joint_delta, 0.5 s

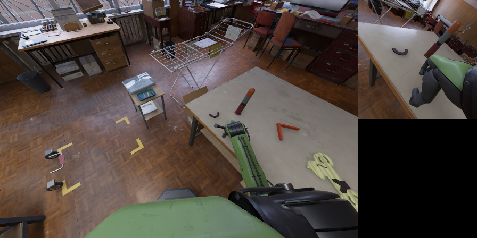R joints 0 24 107 -76 43, 478 -332 814, 3 0 -100, 81 -58 2, 27, tips 16 18 107, 16 76 107, 6 44 74, -10 40 66. Torso joints 724. Base. Head -5 54. Camera 123 -6 1470, 59 -5 -81, -9 -100 0

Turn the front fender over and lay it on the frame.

R461547516500569501i500500500m500500500r500500500 B500500556
